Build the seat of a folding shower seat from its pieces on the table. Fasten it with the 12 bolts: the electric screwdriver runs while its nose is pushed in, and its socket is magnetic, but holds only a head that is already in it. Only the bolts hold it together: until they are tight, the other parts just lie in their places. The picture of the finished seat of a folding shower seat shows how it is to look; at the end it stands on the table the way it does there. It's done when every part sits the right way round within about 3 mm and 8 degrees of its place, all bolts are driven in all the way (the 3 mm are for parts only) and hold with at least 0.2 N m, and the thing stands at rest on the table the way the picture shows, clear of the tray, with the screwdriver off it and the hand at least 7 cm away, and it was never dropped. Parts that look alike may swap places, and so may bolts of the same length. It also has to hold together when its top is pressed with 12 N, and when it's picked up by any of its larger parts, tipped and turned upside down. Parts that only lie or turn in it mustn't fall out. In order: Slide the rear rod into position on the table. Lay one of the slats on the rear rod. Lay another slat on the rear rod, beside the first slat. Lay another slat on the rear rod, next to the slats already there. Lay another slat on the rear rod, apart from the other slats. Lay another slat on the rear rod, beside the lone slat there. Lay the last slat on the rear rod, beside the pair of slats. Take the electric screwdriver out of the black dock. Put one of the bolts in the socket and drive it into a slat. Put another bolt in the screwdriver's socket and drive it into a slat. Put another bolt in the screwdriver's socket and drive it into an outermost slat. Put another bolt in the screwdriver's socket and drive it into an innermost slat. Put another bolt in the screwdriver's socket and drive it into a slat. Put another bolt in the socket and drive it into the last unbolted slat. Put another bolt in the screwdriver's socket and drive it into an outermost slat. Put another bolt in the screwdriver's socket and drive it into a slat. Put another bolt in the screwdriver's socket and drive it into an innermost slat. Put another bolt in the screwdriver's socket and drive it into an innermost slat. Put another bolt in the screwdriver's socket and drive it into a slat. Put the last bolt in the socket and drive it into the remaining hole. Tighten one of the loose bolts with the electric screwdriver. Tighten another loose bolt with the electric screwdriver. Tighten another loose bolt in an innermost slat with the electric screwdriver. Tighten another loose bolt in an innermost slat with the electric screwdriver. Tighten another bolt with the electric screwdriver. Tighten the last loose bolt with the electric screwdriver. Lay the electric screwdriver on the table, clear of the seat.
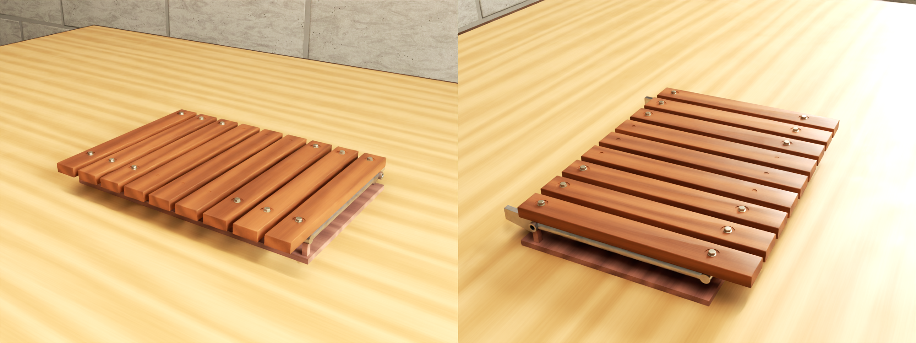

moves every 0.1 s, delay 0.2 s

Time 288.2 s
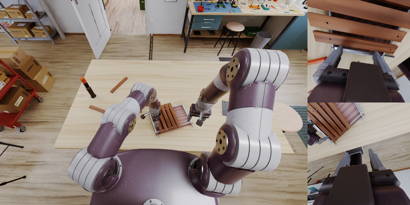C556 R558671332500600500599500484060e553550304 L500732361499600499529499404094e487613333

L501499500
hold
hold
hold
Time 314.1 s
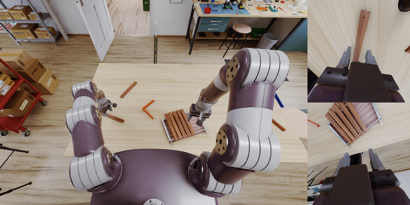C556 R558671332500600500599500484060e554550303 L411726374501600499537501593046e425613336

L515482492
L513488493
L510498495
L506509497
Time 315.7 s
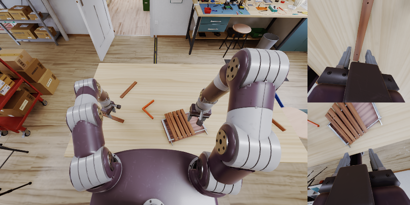C556 R558671332500600500599500484060e554550303 L419726371500600499537501593046e429609337

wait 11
L501502498
L501508498
L502515499500500501500
L503521500
L503522499
L502519499
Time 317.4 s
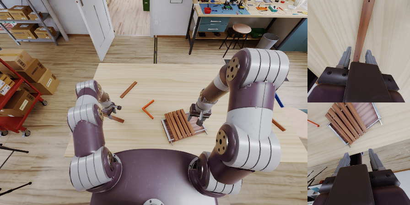C556 R558671332500600500599500484060e554550304 L419732371500600498537502593046e430616337

L501513499
L500507499
L500503499
hold
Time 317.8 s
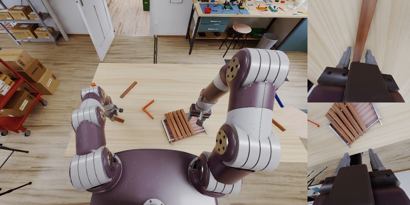C556 R558671332500600500599500484060e554550303 L420740371500600498537502593046e430623337

hold
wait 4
L501499500500500500495
hold
L500499499500500500495
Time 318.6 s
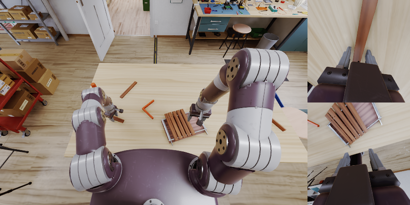C556 R558671332500600500599500484060e554550303 L420740371500600498537502593046e430623337

hold
L500499499500500500495
hold
L500499499501500500495
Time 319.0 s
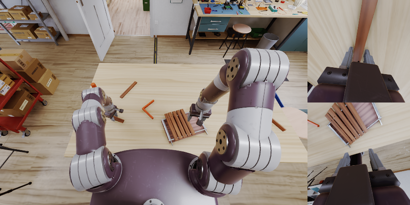C556 R558671332500600500599500484060e554550303 L420740371500600498537502593036e430623337

hold
L501499499500500500495
hold
L500499499500500500495
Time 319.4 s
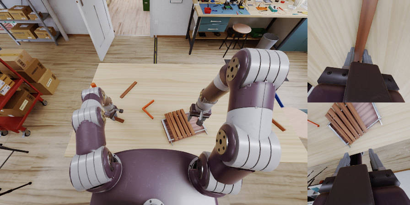C556 R558671332500600500599500484060e554550303 L420740371500600499537501593026e430623337

hold
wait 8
L500497499
L500492500
L500485500
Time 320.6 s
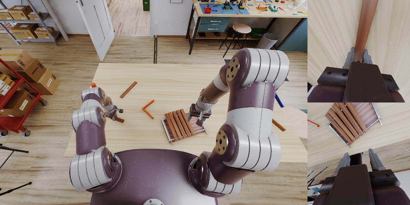C556 R558671332500600500599500484060e554550303 L420740371500600499537501593026e430623337

L501475499500501500500
L504470498500503500500
L508469498499508500500
L514473497499515500500
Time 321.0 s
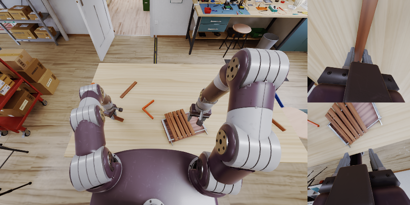C556 R558671332500600500599500484060e554550303 L420732371500600499538501592026e430613337

L520481496500522500500
L525488495500527500500
L528493494499531500500
L530496495499533500500
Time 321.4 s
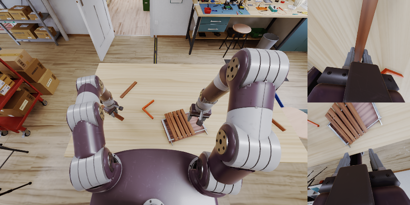C556 R558671332500600500599500484060e554550304 L427722370499600500562501579026e436603338

L530497495500533499500
L530496494500533499500
L529496495500532500500
L528497494500532500500
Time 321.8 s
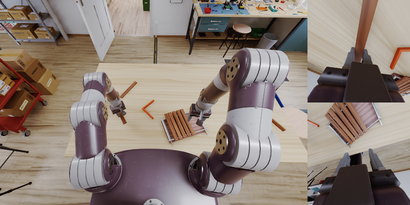C556 R558671332500600500599500484060e554550303 L438721368499600499590501544026e442600338

L528497494500533499500
L528496495500533499500
L527497495500533500500
L527498495500532500500
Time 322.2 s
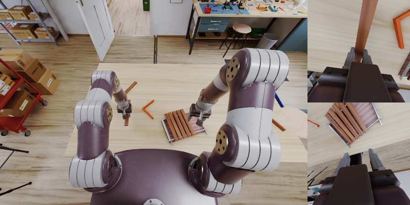C556 R558671332500600500599500484060e554550303 L452720365500600499599500488026e453598338

L528497494500532500500
L528496494500533500500
L527496494500533499500
L527496495500532499500
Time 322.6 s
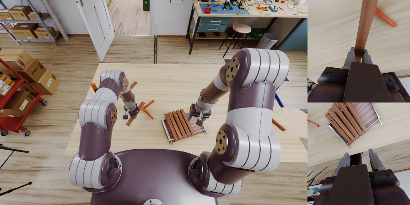C556 R558671332500600500599500484060e554550303 L465719363499600499581500441026e463596337

L527496495500532500500
L527496495500533500500
L528496495500533499500
L528496495500533499500
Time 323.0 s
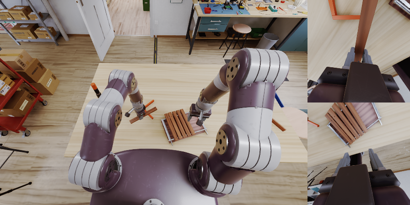C556 R558671332500600500599500484060e554550303 L475718361500600499547499412026e469596336

L528496494500532500500
L527496494500532500500
L527497495500533499500
L527497495500533499500
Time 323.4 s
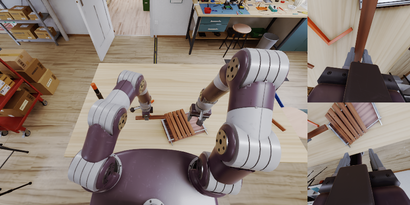C556 R558671332500600500599500484060e553550303 L488716359500600499497499400026e478595333

L528497495500533499500
L528497495500532499500
L528497494500532500500
L527497493500532500500
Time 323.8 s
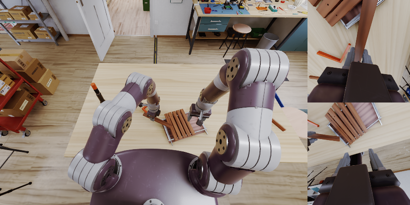C556 R558671332500600500599500484060e553550304 L500715358500600498448498414026e486595330

L525499494500530499500
L522504495500526499500
L517510496500520499500
L512515498501514499500
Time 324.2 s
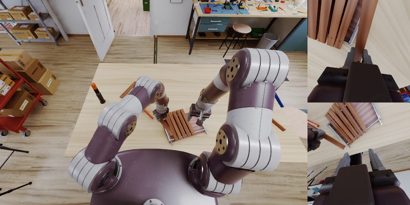C556 R558671332500600500599500484060e553550304 L514715355499600498412498453026e495598326

L506519499500507499500
L501519499500502499500
L499514499
L499508499
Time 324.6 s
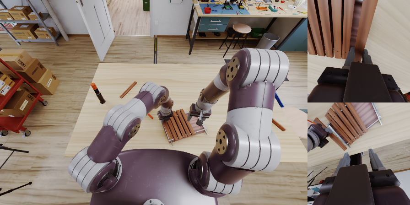C556 R558671332500600500599500484060e553550304 L518723354499600497405499470026e497607326

L499503499
L499500500
hold
hold
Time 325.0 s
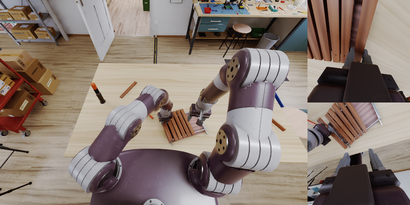C556 R558671332500600500599500484060e553550304 L518726354500600498405499470026e497609326

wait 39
L500501499
L500504498
L499507498
L499510498
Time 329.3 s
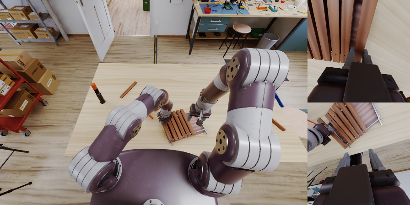C556 R558671332500600500599500484060e553550304 L519727355500600498405499470026e497610326

L500510499
L500508498
L499504499501501500500
L498502498
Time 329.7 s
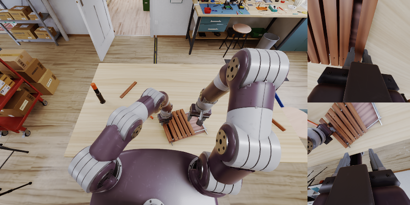C556 R558671332500600500599500484060e553550304 L519731354500600498405499470026e498614326

L498501498500500500500
hold
L499499500500500500515
L499499499500500500505
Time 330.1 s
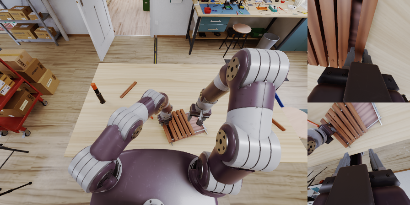C556 R558671332500600500599500484060e553550304 L518733354500600498404499471026e498615326

L499499499
hold
L499497499
L499494499
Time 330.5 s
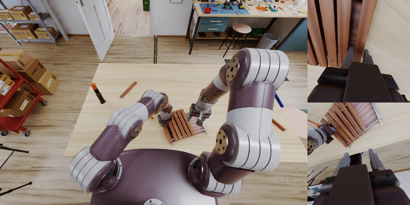C556 R558671332500600500599500484060e553550304 L518733354500600498404499471031e498615326

L500490499500498500500
L499486498500494500500
L498487495500484500500
L497493491500471500500
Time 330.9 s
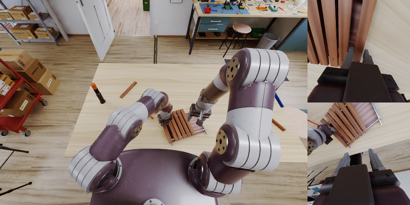C556 R558671332500600500599500484060e553550304 L518730354500600498405499469031e498613326

L495497489500461500500
L495499488500457500500
L496500488500456500540e503495500
Re500500501 L495501488499456500540
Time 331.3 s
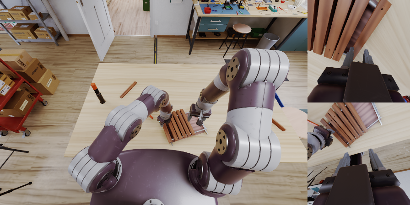C556 R558671332500600500599500484060e553550304 L517727350500600499431499428031e498607324

L495502488499456500540
L495503488500457500523
L496503490500462500500
L496507492499471500500
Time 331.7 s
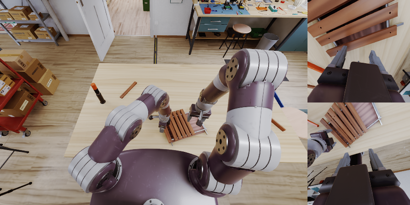C556 R558672332500600500599500484060e553550304 L515728345500600499492499400085e499606324

L498508495500483500500
L501507499500493500500
L503505501
L504502500
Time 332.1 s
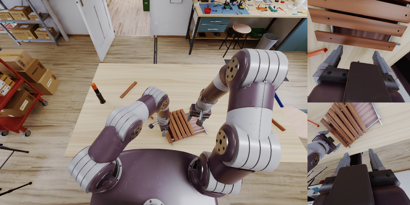C556 R558672332500600500599500484060e553551304 L515731343500600499529499404094e500609323

L504501500
L504500501
L503499501
L502499500
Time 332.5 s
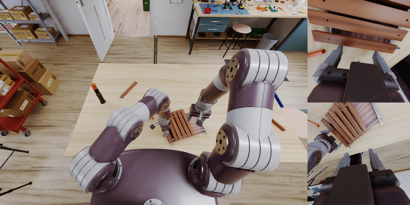C556 R558672332500600500599500484060e553551304 L516733343500600499530499405094e500611323

hold
hold
hold
hold
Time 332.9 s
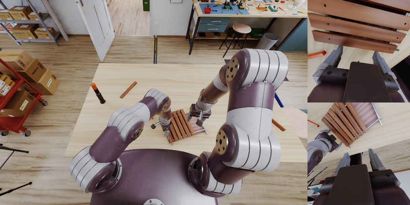C556 R558672332500600500599500484060e553551304 L517733343500600499530499404094e501611323

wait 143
L499499499
L498498499
L497495499
L496490498
L495484498
L491478498500498501500
L486473498500495501495
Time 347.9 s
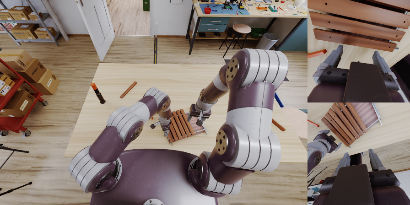C556 R558672332500600500599500484060e553551304 L517730343500600499530499405094e500608323

L479471498500491500500
L471471498500487500500
L464472496499484500495
L460472495499481500500
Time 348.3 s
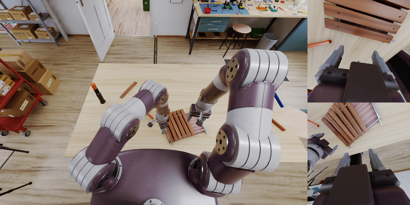C556 R558672332500600500599500484060e553551304 L509718343500600499539500408089e494593324

L459470495500480501495
L459470494500479501500
L460470494499478501495
L460471493499478501500
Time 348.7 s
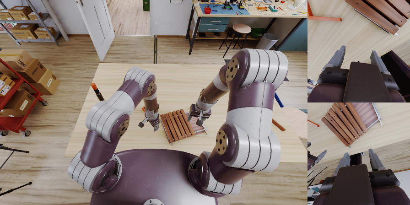C556 R558672332500600500599500484060e554551304 L494707341500600499561500421079e485582324

L460471493500478500495
L459471493500477500500
L458472493499476501495
L458472493499475501500
